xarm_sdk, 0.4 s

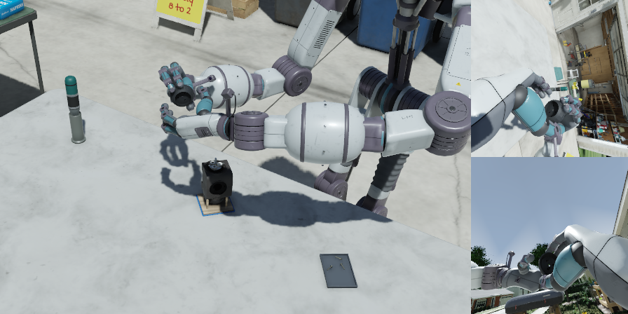R 721 -150 341, 43 90 0, 45 -21 87, 55, tips 22 20 153, 34 95 155, 9 96 154. L 735 -120 340, -40 -92 0, -79 35 50, 82, tips 21 -7 153, 33 -109 155, 9 -109 154. Base. Camera 1482 913 1112, -54 -59 -60, -76 64 5
right.set_servo_cartesian([720.7, -149.7, 340.6, 90.2, -29.9, 154.4])
right.set_gripper_position(392)
right.move_thumb(21.6, 19.9, 153.2)
right.move_index(33.9, 94.8, 155.0)
right.move_middle(9.2, 95.5, 154.2)
left.set_servo_cartesian([735.3, -120.5, 339.8, 90.0, -59.9, -23.7])
left.set_gripper_position(583)
left.move_thumb(21.3, -7.1, 153.4)
left.move_index(33.4, -108.7, 155.0)
left.move_middle(8.9, -109.5, 154.2)
base.move(0.0, 0.0, 0.0)

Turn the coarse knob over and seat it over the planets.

right.set_servo_cartesian([720.7, -149.6, 340.6, 90.2, -29.9, 154.4])
right.set_gripper_position(288)
right.move_thumb(22.7, 30.5, 152.1)
right.move_index(32.7, 90.3, 154.3)
right.move_middle(9.1, 89.7, 153.2)
left.set_servo_cartesian([729.0, -134.1, 338.6, 90.0, -59.9, -23.5])
left.set_gripper_position(586)
left.move_thumb(20.9, -7.1, 153.5)
left.move_index(33.3, -108.9, 154.9)
left.move_middle(8.9, -109.7, 154.3)
